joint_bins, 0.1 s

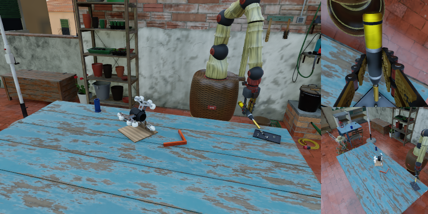R joints -35 5 48 111 20 27 -15, 278 228 89, -23 2 -97, -51 85 14, 30. Torso joints 253. Base. Camera 1643 -17 664, -89 -23 -41, -25 97 2

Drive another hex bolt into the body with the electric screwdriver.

128 129 128 127 128 128 128 0 128 128 128 128
